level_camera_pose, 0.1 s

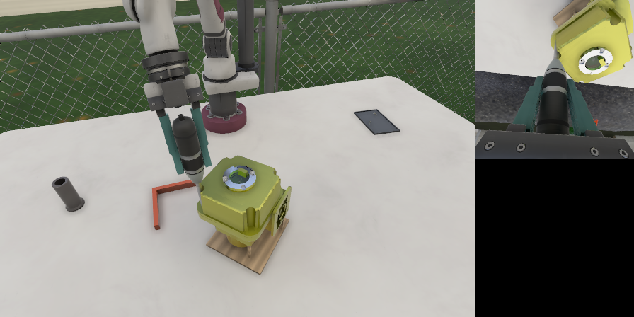R -86 296 335, 17 91 -39, 95 -4 31, 35. Camera 561, -2 65 76, 100 4 0
R478574334517591461595496531035

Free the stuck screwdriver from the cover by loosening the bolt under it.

R478574334520590461595493531000
